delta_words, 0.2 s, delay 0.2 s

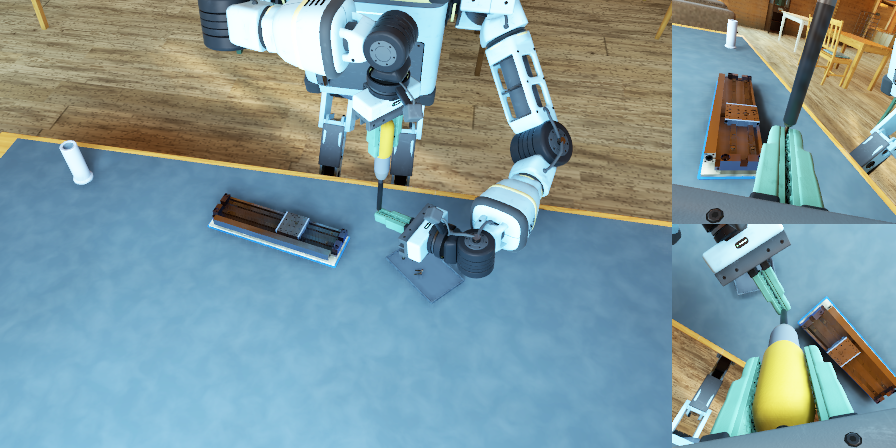R 78 691 771, 0 100 1, -79 0 -61, 34. L 86 881 766, -79 15 59, 59 -2 81, 2. Base. Camera 1013, -1 76 65, 100 1 0

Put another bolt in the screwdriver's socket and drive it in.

R left 1 cw 24 close 34 L left 1 up 1 near 1 tipaway 0 close 2 B500500500
